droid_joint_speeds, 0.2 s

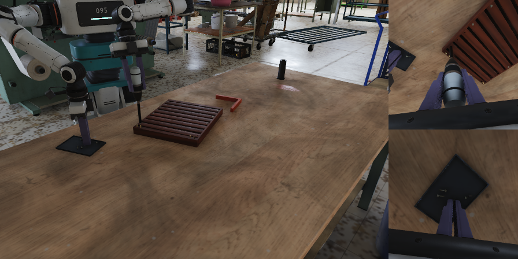R joints 96 29 -125 80 -77 60 153, 524 -206 15, 0 0 -100, -96 30 0, 5. L joints 98 13 -95 92 -102 83 -100, 523 4 184, 34 0 -94, 0 100 0, 37. Torso joints 337. Base. Camera 1524 -322 559, -77 44 -47, 49 87 0

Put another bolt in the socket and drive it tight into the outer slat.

[0.00, 0.00, 0.00, 0.00, 0.00, 0.00, 0.00, 1.00, 0.00, 0.00, 0.00, 0.00, 0.00, 0.00, 0.00, 1.00, 0.000, 0.000, 0.000, 0.00]
